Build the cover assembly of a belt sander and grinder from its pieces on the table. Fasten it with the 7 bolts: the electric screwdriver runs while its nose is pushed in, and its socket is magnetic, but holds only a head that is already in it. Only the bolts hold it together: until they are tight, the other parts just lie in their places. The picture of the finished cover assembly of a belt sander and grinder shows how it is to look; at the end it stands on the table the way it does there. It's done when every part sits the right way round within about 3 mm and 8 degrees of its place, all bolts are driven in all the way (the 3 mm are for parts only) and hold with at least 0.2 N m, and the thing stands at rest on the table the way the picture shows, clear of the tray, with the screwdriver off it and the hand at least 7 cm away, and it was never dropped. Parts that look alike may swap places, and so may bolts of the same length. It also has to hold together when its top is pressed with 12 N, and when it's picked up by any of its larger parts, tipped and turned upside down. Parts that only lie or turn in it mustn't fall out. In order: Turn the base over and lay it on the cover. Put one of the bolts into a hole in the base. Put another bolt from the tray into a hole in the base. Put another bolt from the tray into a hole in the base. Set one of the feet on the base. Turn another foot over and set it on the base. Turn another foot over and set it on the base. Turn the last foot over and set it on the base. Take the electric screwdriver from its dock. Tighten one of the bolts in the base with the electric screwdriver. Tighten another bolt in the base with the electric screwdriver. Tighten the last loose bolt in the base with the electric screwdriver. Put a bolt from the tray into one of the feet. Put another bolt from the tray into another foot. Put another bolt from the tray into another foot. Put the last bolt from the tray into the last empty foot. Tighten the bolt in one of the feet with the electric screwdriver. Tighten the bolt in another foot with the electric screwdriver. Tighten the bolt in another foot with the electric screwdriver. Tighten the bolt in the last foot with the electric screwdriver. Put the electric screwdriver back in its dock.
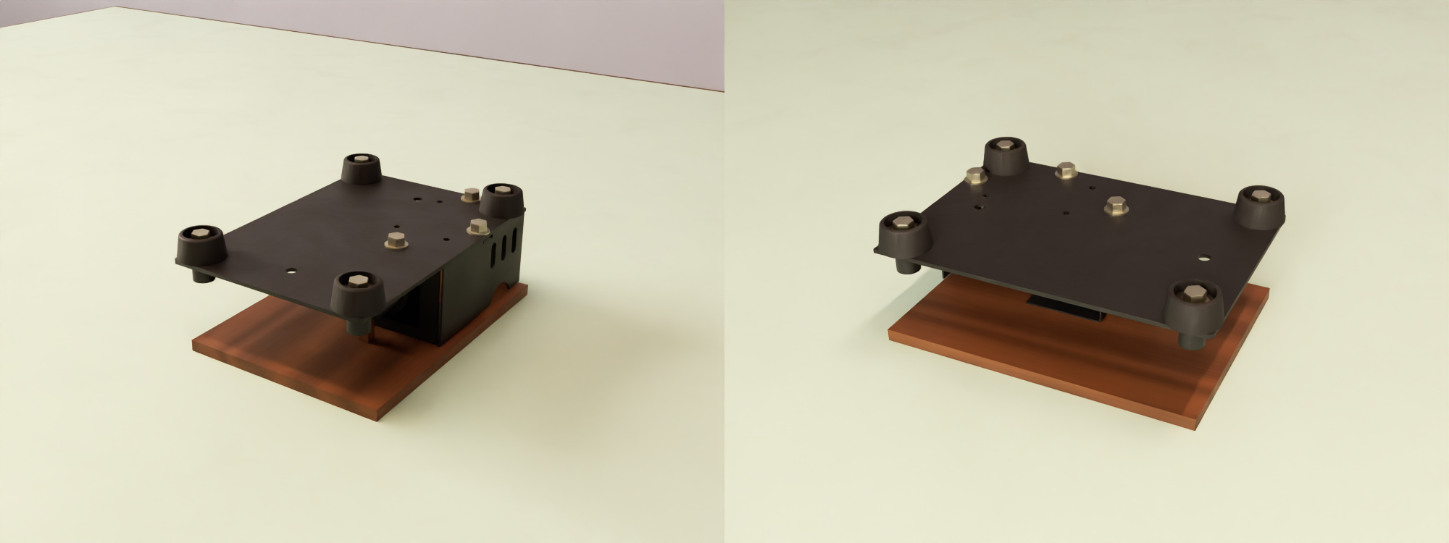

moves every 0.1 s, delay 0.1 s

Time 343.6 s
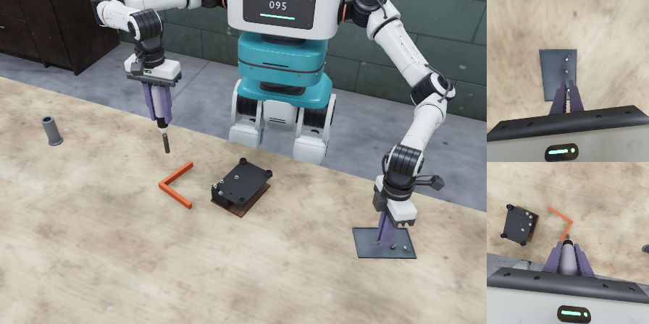C544 R443675475500600500405500532029e404625536 L585724409500600492507492401008e622658479

L474494505496531512500
L473494505495530512500e506505507
L473494505494530512500
L472494506492530512500
L473493505490529511500
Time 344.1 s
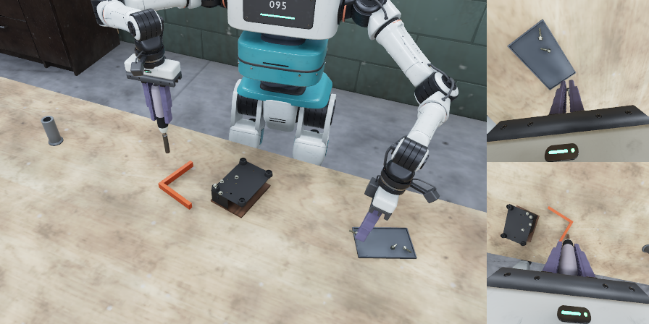C544 R443675474500600500405500532029e404625536 L571720411474596491455480413008e625660482

L473493505488528511500
L474494505487528512500
L474495505486528512500
L474494505484527511500
L473493505482526511500
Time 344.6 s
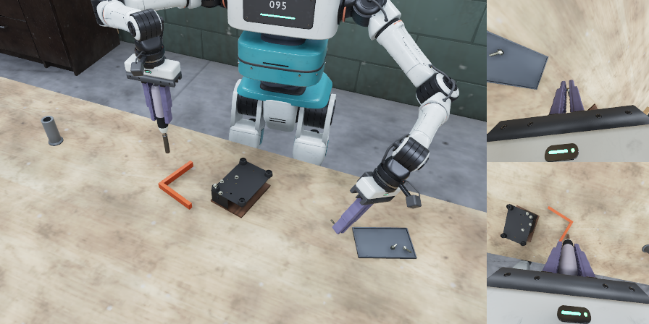C544 R443675475500600500405500532029e404625536 L556717414449586489426450455008e628662486

L473493506481525511500
L474492506480524511500
L474492506479523510500
L474492505478522510500
L474492505477520511500
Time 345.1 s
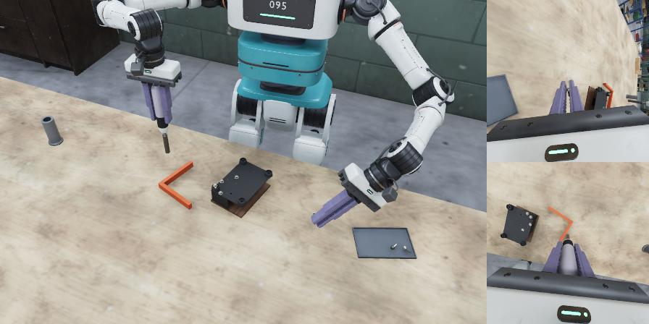C544 R443675475500600500405500532029e404625536 L542713417429569488430430512008e628668490

L475491505476519511500
L475491506474518511500
L476492505473517510500
L476492505473516510500
L476491504472514511500
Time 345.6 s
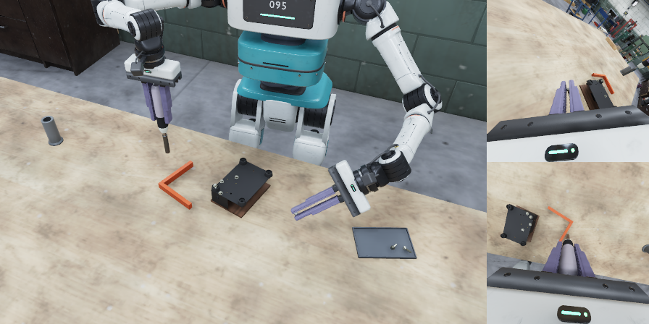C544 R443675475500600500405500532029e404625536 L528708420413548487456438565008e624675494

L476491505471512511500
L476492506470511510500
L476492506470509510500e476520510
L476492505471508510500
L479495506474506509500
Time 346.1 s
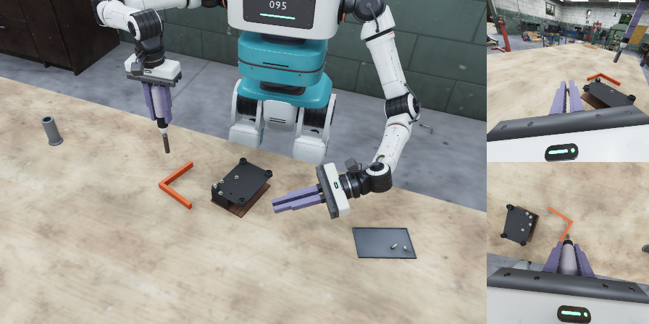C544 R443675474500600500405500532029e404625536 L515704422403523487482477596008e614685498

L483499506480503506500
L487506506490501503500
L492508505497501501500
L497506503
hold
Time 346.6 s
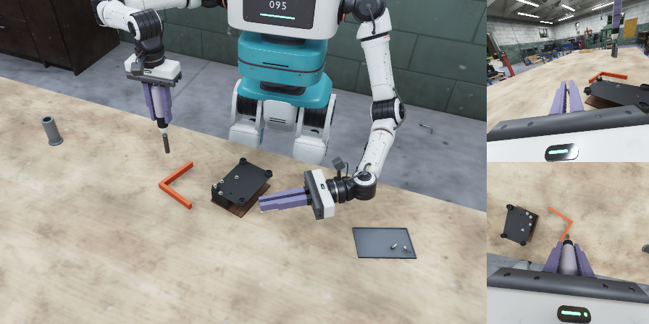C544 R443675474500600500405500532029e404625536 L508705425402512488487500599008e605691502

hold
hold
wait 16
L498500502
L493500508
L487500514
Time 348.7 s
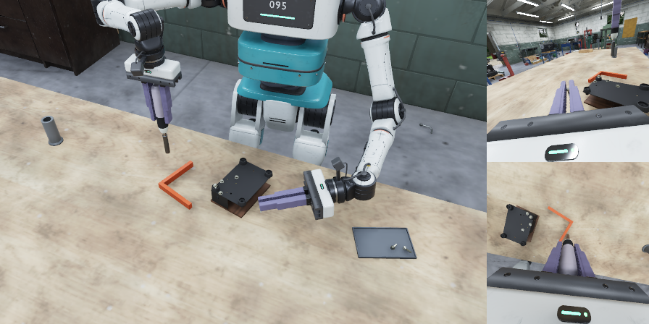C544 R443675474500600500405500532029e404625536 L507706426402512488488499599008e605691502

L482500519
L480500521499500500500
L479501522
L483502517
L490505510
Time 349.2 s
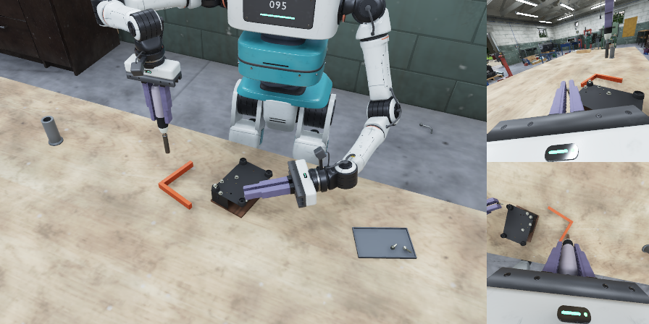C544 R443675475500600500405500532029e404625536 L498706435402513487487500599008e604694507

L496506504
L499506501
L500504500
L500502500
L500502500
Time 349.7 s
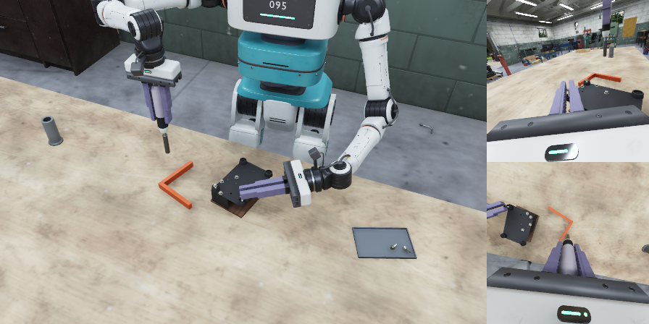C544 R443675474500600500405500532029e404625536 L495709438402512488488500599008e603695509

L501502500
L501502500
L500502500
L500503500
hold
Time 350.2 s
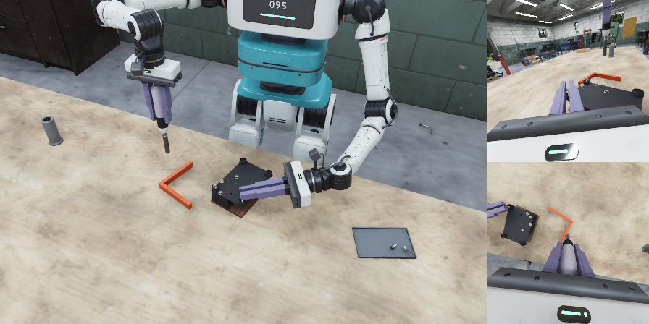C544 R443675475500600500405500532029e404625536 L495709438402512488488500599008e602695509

L500504500
hold
hold
hold
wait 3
L499503499
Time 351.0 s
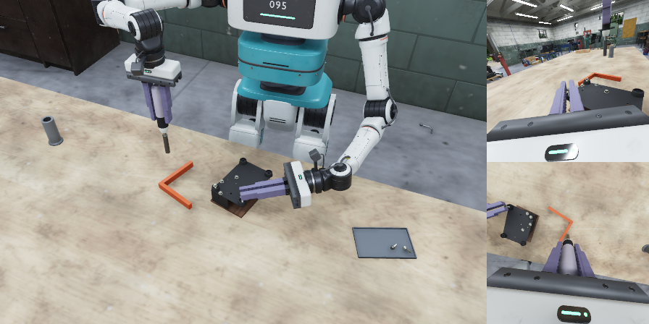C544 R443675475500600500405500532029e404625536 L496709438401512488488500599008e602695509

L498503499
hold
L498502500
L498502500
L498503500
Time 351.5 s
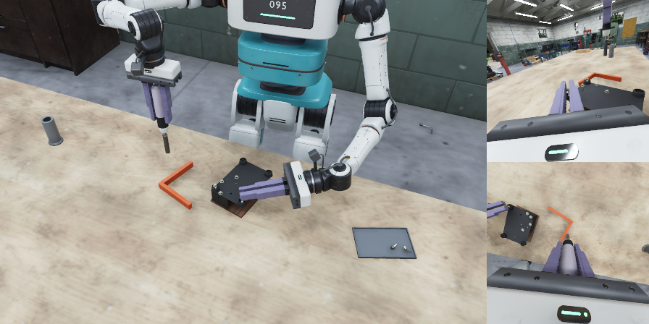C544 R443675475500600500405500532029e404625536 L495709437402512488488500599008e602695509

L498504500
hold
L498504500
hold
hold
